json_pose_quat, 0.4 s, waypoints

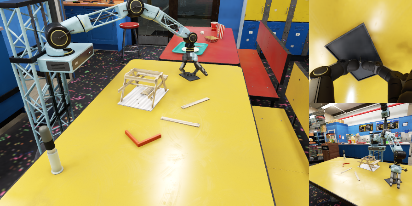R 851 384 14, 5 -16 -99, 99 10 3, 4, tips 0 -15 158, 30 125 157, 0 12 160, -30 123 159. Base. Camera 826 -1326 729, -12 86 -49, 99 14 -1
{"arm": {"position": [0.851, 0.384, 0.014], "rotation": [0.072, 0.671, 0.737, -0.044], "gripper": 0.004, "thumb": [0.000, -0.015, 0.158], "index": [0.030, 0.125, 0.157], "middle": [0.000, 0.012, 0.160], "ring": [-0.030, 0.123, 0.159]}, "base": [0.000, 0.000, 0.000]}

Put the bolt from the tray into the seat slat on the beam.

{"arm": {"position": [0.852, 0.384, 0.007], "index": [0.030, 0.124, 0.157], "middle": [0.000, 0.013, 0.160], "ring": [-0.030, 0.125, 0.157]}}
